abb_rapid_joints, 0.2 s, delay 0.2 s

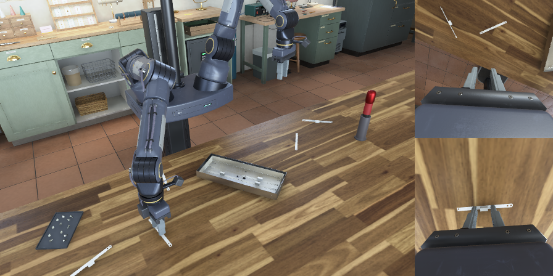R joints 0 80 -54 49 39 59 49, 619 -365 22, 0 0 -100, 99 14 0, 30. L joints 0 4 -16 116 -22 56 15, 343 339 273, 0 0 -100, 34 -94 0, 30. Torso joints 561. Base. Camera 1277 -508 742, -76 38 -53, 48 87 -6
T_ROB_R: MoveAbsJ [-0.2,80.0,-54.0,49.3,39.4,58.9,49.4], vmax, fine, tool0;
T_ROB_R: g_MoveTo 30.4;
T_ROB_L: MoveAbsJ [0.5,3.5,-16.0,116.2,-22.0,56.4,15.2], vmax, fine, tool0;
T_ROB_L: g_MoveTo 30.4;
Set_torso [560.9];
Set_base [0.0,0.0,0.0];

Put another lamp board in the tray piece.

T_ROB_R: MoveAbsJ [0.0,80.7,-53.8,49.0,39.5,58.5,49.6], vmax, fine, tool0;
